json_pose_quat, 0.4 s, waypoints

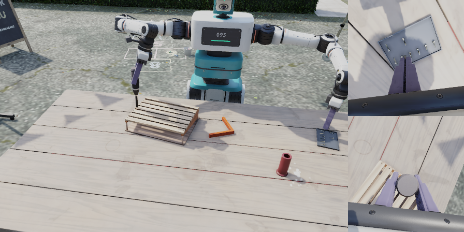R 411 -410 236, 9 -34 -94, -97 -26 0, 36. L 409 550 58, 4 -6 -100, 87 -48 6, 2. Base. Camera 1634 -20 875, -82 -13 -56, -15 99 0
{"right": {"position": [0.411, -0.410, 0.236], "rotation": [0.107, 0.781, -0.598, 0.142], "gripper": 0.036}, "left": {"position": [0.409, 0.550, 0.058], "rotation": [0.035, 0.861, 0.507, 0.003], "gripper": 0.002}, "base": [0.000, 0.000, 0.000]}

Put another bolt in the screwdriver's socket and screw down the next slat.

{"right": {"position": [0.412, -0.410, 0.230], "rotation": [0.104, 0.782, -0.598, 0.141], "gripper": 0.020}, "left": {"position": [0.415, 0.464, 0.064], "rotation": [0.136, 0.947, 0.292, 0.001], "gripper": 0.000}}
